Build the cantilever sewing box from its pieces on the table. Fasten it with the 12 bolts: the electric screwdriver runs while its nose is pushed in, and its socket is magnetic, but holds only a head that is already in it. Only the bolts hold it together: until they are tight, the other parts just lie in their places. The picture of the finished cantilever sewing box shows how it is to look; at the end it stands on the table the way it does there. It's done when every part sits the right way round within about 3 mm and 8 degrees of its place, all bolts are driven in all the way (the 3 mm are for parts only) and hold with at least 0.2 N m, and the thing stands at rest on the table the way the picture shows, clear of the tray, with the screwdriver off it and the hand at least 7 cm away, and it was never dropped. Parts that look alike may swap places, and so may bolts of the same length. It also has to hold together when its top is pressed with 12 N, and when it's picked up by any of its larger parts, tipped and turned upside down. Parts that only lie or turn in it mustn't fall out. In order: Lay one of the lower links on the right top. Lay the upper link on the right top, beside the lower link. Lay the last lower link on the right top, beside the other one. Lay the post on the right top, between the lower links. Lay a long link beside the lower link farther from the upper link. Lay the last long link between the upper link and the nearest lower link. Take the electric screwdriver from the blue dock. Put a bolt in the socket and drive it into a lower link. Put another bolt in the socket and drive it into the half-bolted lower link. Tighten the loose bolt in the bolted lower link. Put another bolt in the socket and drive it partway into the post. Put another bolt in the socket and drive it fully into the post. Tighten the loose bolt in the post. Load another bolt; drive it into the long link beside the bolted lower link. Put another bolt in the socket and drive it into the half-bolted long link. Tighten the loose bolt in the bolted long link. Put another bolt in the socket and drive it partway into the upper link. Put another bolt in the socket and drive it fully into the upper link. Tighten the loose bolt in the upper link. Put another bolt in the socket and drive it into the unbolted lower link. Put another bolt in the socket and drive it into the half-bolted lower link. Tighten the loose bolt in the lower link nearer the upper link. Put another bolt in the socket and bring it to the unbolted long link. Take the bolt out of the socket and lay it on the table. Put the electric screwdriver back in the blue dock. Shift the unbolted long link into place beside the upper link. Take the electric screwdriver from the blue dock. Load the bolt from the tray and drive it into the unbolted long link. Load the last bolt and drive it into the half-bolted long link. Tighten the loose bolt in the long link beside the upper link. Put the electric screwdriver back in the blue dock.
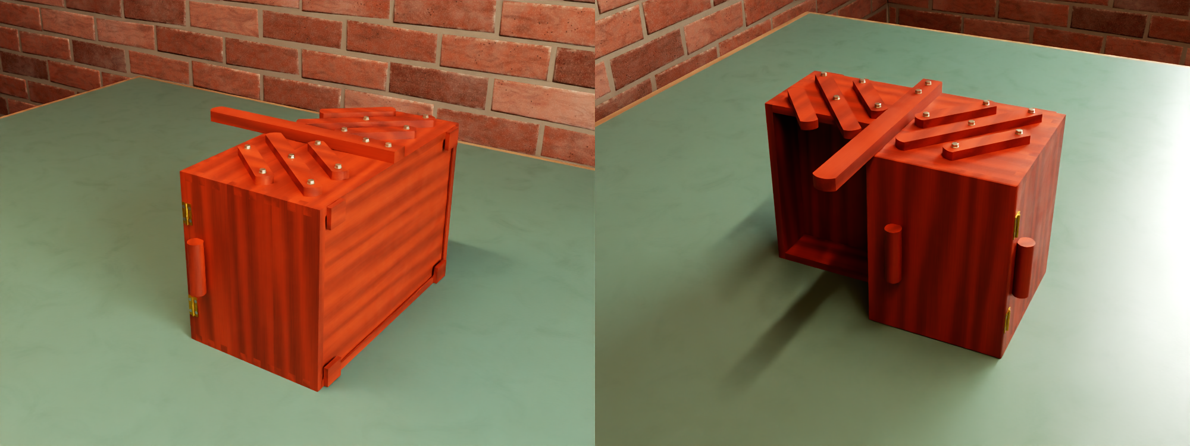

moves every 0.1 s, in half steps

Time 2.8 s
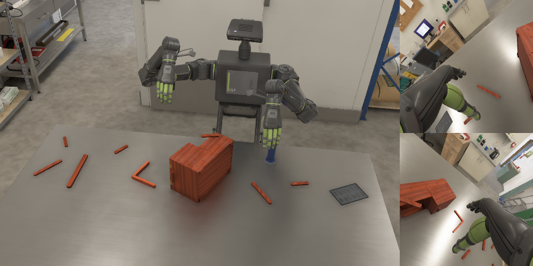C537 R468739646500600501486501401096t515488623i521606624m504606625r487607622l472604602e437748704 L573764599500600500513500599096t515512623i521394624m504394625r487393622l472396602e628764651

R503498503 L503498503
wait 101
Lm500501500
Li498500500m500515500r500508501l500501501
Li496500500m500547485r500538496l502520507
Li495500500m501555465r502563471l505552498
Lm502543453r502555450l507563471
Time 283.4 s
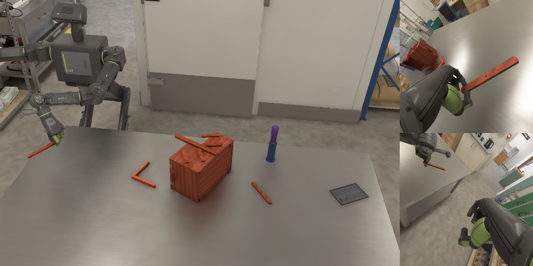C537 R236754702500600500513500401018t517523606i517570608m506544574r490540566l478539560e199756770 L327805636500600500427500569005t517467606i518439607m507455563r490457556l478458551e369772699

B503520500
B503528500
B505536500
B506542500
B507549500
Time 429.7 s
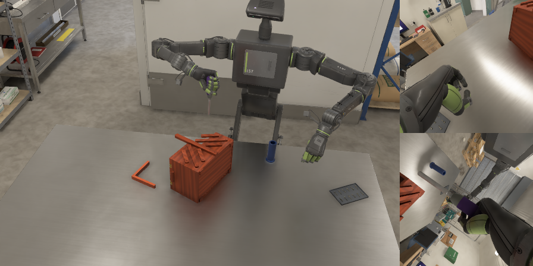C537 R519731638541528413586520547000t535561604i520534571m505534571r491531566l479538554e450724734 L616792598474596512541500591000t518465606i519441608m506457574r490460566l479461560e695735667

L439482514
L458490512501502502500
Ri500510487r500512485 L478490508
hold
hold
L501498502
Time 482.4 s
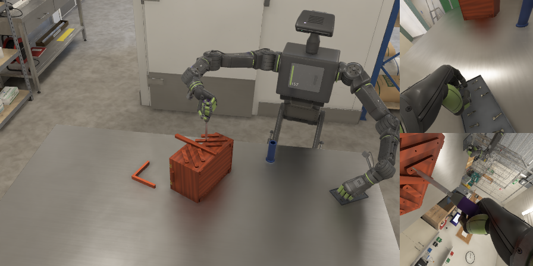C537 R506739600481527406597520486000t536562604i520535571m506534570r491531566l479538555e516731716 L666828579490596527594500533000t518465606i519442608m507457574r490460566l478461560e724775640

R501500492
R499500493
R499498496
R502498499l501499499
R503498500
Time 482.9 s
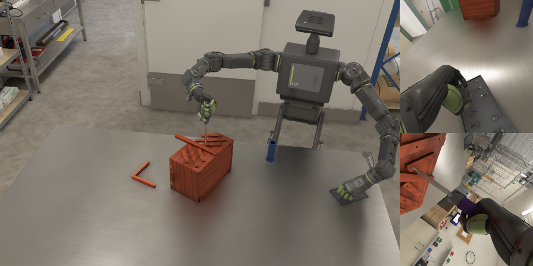C537 R505740598481527406597520486000t536562604i520535571m506534570r491531566l479538555e517731714 L666828579490596527594500533000t518465606i519442608m507457574r490460566l478461560e724775640

hold
R503498503l501500500
R503500503
hold
R501498502i501510486
R501498502r499512487
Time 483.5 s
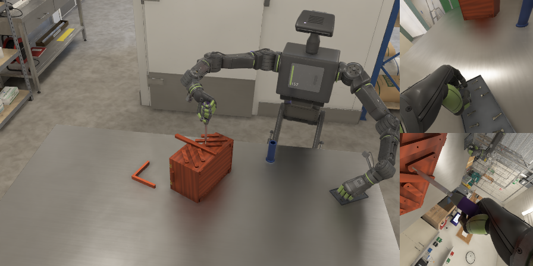C537 R505741598481527406597520486000t536562604i520535571m506534570r491531565l479537554e517732714 L666828579490596527594500533000t518465606i519442608m507457574r490460566l478461560e724775640

R503500503l501501500
hold
R503500503
hold
R503500503
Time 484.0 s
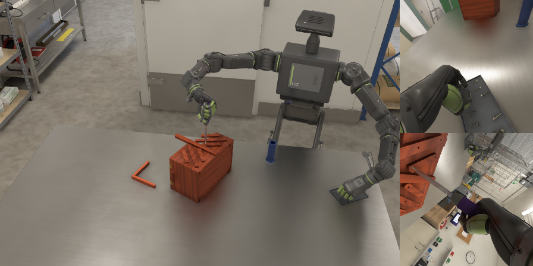C537 R505742598481527406597519486000t535562604i520535571m506534570r491531566l479538554e517732714 L666828579490596527594500533000t518465606i519442608m507457574r490460566l478461560e724775640

hold
R501496502
R501496502
hold
Rr500512486
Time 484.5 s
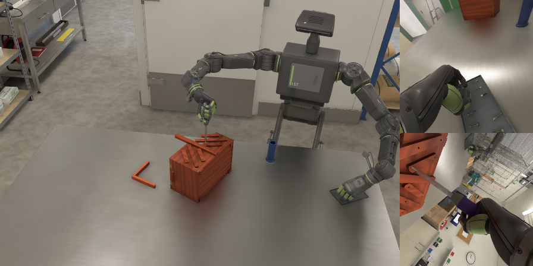C537 R505742598481527406597520486000t535562604i520535571m506534570r491531566l479538554e517732714 L666828579490596527594500533000t518465606i519442608m507457574r490460566l478461560e724775640

Rm500510488
hold
Rr499512486
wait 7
Rr498512486
Rl501500501
hold
hold
hold
hold
hold
Rl501499500
Rr499512486
hold
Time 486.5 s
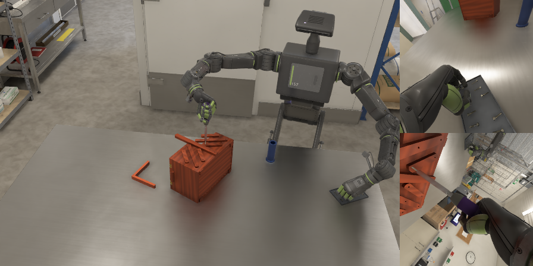C537 R505742598481527406597520486000t535562604i520535571m506534571r491531566l479537555e517732714 L666828579490596527594500533000t518465606i519442608m507457574r490460566l478461560e724775640

hold
R503496503
R503494503
R503492503l501501499
hold
R503494500
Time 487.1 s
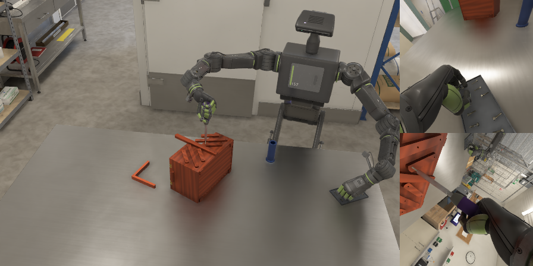C537 R505741598481527406597520486000t535562604i520535571m506534571r491531566l479538554e517732714 L666828579490596527594500533000t518465606i519442608m507457574r490460566l478461560e724775640

R503496500
Rm499509488
R503500503
hold
R503500503
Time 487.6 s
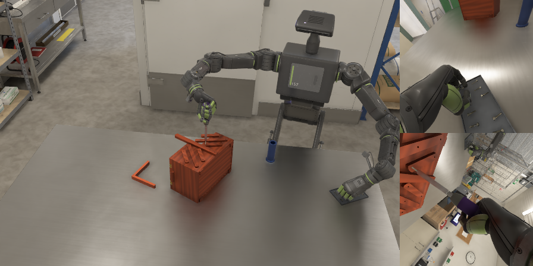C537 R505741597481527406597520486000t535562604i520535571m505534571r491531566l479538554e517732713 L666828579490596527594500533000t518465606i519442608m507457574r490460566l478461560e724775640

R503500503m500509488
R503500503r499512485
R501502502l501500500
R501496502
hold
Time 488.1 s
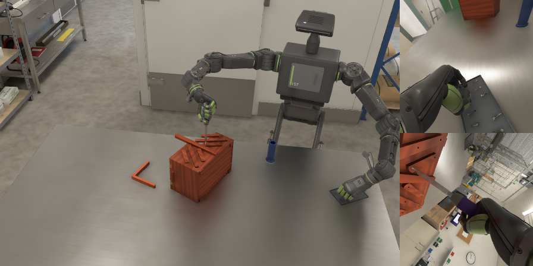C537 R505742597481527406597520486000t535562604i519535571m505534570r491531565l479538554e517732713 L666828579490596527594500533000t518465606i519442608m507457574r490460566l478461560e724775640

hold
hold
hold
Rm500509488
R503496503
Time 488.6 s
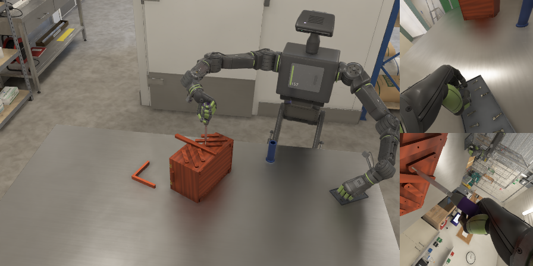C537 R505742597481527406597520486000t535562604i519535571m505534570r491531565l479538554e517732713 L666828579490596527594500533000t518465606i519442608m507457574r490460566l478461560e724775640

hold
hold
Rr499512486
hold
hold
Rl501500501
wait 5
Rl501500500
hold
hold
Rm501509487
hold
hold
hold
Rm500509488
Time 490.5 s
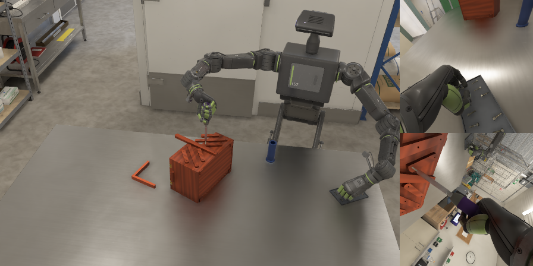C537 R505741597481527406597520486000t535562604i520535571m506534570r491531565l479538555e517732713 L666828579490596527594500533000t518465606i519442608m507457574r490460566l478461560e724775640

R503494503l501501499
R503492503
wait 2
Rr499512487l501500500
R501498502i502510487m499509488
hold
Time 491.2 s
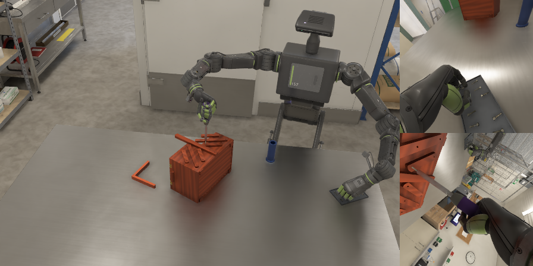C537 R505741597481527406597520486000t535562604i520535571m506534570r491531566l479538554e517732713 L666828579490596527594500533000t518465606i519442608m507457574r490460566l478461560e724775640

R503500503
hold
R503500503
R503500503
R503496503i501510487
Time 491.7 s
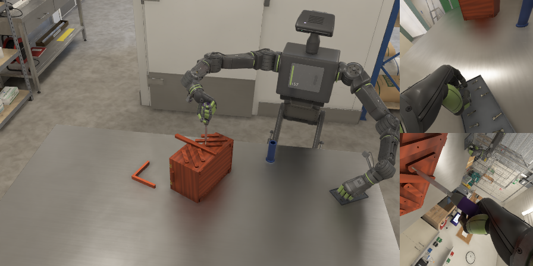C537 R505741597481527406597519486000t536562604i520535571m505534570r491531566l479538554e517732714 L666828579490596527594500533000t518465606i519442608m507457574r490460566l478461560e724775640

hold
R501496502
Rl501500501
Rm500509488
hold
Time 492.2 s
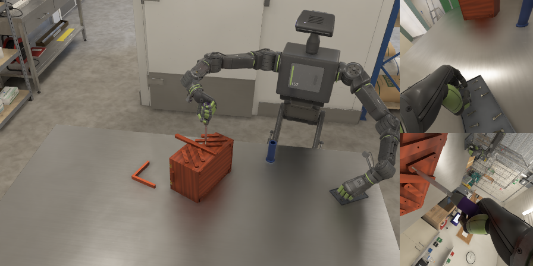C537 R505742597481527406597520486000t535562604i520535571m505534570r491531566l479538555e517732713 L666828579490596527594500533000t518465606i519442608m507457574r490460566l478461560e724775640

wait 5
Rr499512486l501499500
hold
hold
hold
Ri501509486
hold
Rl501501499
hold
hold
hold
hold
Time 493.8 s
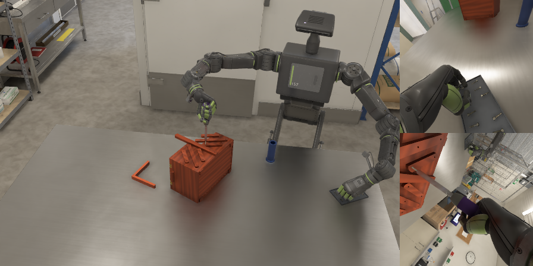C537 R505741597481527406597520486000t535562604i519535571m505534570r491531566l479538554e517732713 L666828579490596527594500533000t518465606i519442608m507457574r490460566l478461560e724775640

hold
Rm501509488
Rl501500500
hold
R503494503
R503492503
hold
Rm500510488
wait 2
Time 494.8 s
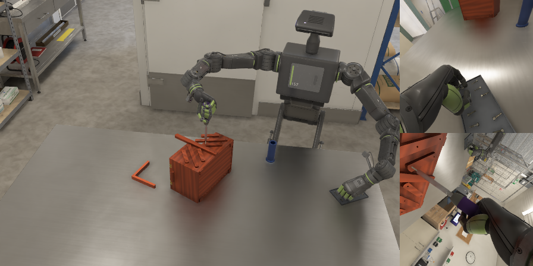C537 R505741597481527406597520486000t535562604i519535571m506534570r491531566l479538554e517732713 L666828579490596527594500533000t518465606i519442608m507457574r490460566l478461560e724775640

R503498503m499509488
R503500503
R501500502
R501500502
hold
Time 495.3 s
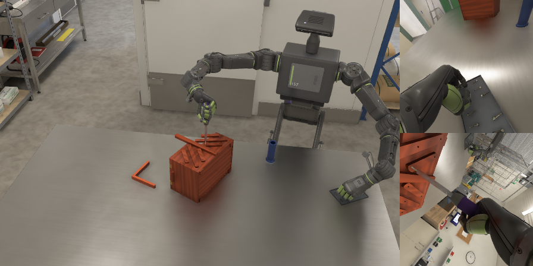C537 R505742597481527406597519486000t535562604i519535571m505534570r491531566l479538554e517732713 L666828579490596527594500533000t518465606i519442608m507457574r490460566l478461560e724775640

R503496503
Rl501500501
hold
hold
Ri502510487r499512485
hold
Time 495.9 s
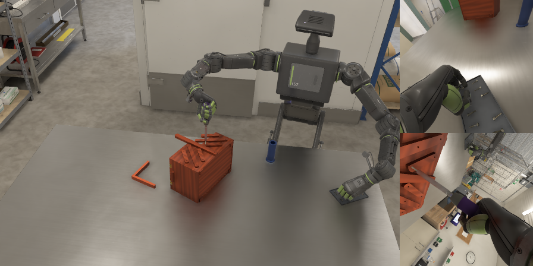C537 R505741597481527406597520486000t535562604i520535571m505534570r491531566l479538555e517732713 L666828579490596527594500533000t518465606i519442608m507457574r490460566l478461560e724775640

Rl501500500
hold
Rm500509488
hold
hold
Rr499512486
hold
Rl501501499
hold
hold
Rl501500500
hold
hold
Ri501509486
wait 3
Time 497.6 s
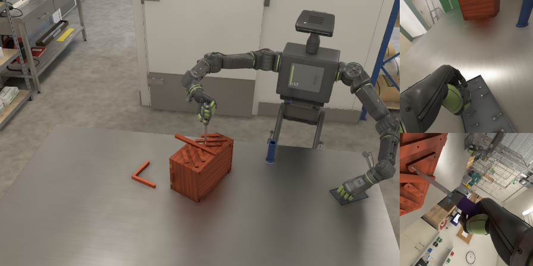C537 R505741597481527406597520486000t535562604i520535571m505534570r491531565l479538554e517732713 L666828579490596527594500533000t518465606i519442608m507457574r490460566l478461560e724775640

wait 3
R503494503
R503492503
hold
hold
Rm501509488
Rl501500501
R501498502
